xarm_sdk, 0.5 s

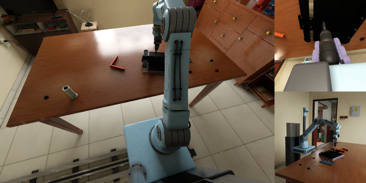R 655 -129 189, -1 0 -100, -1 -100 0, 33. Base. Camera 8 168 624, 52 -13 -84, -24 -97 0
arm.set_servo_cartesian([655.3, -129.3, 189.3, -179.9, 0.4, -0.3])
arm.set_gripper_position(385)
base.move(0.0, 0.0, 0.0)

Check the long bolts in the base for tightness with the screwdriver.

arm.set_servo_cartesian([655.7, -129.1, 179.8, -180.0, 0.3, -0.3])
arm.set_gripper_position(0)
